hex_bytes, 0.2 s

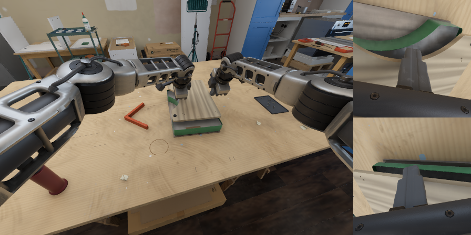R 175 358 577, -8 87 48, 15 49 -86, 0. L 3 360 550, -9 87 49, -16 -49 85, 0. Base. Head 4 42. Camera 438, 0 67 74, 100 0 0

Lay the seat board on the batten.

800800800800800800FFF7FD7FC804800800800FFF800800800800800
